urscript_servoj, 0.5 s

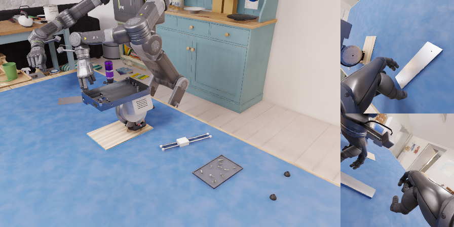R joints 58 25 -67 67 104 -33 -46, 591 -7 136, 14 41 -90, 48 77 42, 19, tips 17 23 106, 17 71 108, 6 43 74, -10 40 66, -21 39 60. L joints 69 30 -90 92 56 -95 112, 449 150 73, -31 -13 -94, -60 -74 30, 74, tips 15 -2 125, 24 -91 125, 7 -91 126, -10 -40 67, -21 -39 60. Torso joints 342. Base. Camera 1047 1339 621, -61 -62 -49, -71 70 0
servoj([1.0128, 0.4286, -1.1766, 1.1666, 1.8066, -0.5801, -0.7984]) # right
rq_move(205) # right
set_thumb([0.017, 0.023, 0.106]) # right
set_index([0.017, 0.071, 0.108]) # right
set_middle([0.006, 0.043, 0.074]) # right
set_ring([-0.010, 0.040, 0.066]) # right
set_little([-0.021, 0.039, 0.060]) # right
servoj([1.1958, 0.5160, -1.5683, 1.6030, 0.9691, -1.6569, 1.9473]) # left
rq_move(57) # left
set_thumb([0.015, -0.002, 0.125]) # left
set_index([0.024, -0.091, 0.125]) # left
set_middle([0.007, -0.091, 0.126]) # left
set_ring([-0.010, -0.040, 0.067]) # left
set_little([-0.021, -0.039, 0.060]) # left
set_torso([0.342])
set_base([0.000, 0.000, 0.0000])

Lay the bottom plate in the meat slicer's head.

servoj([0.9568, 0.1384, -1.0445, 0.7757, 1.8614, -0.5445, -1.1646]) # right
set_middle([0.006, 0.043, 0.075]) # right
set_ring([-0.010, 0.041, 0.066]) # right
set_little([-0.021, 0.039, 0.059]) # right
servoj([1.1251, 0.4621, -1.6743, 1.6924, 0.6619, -1.7894, 2.3486]) # left
rq_move(59) # left
set_index([0.024, -0.092, 0.125]) # left
set_ring([-0.010, -0.040, 0.066]) # left
set_base([0.000, 0.000, 0.0001])
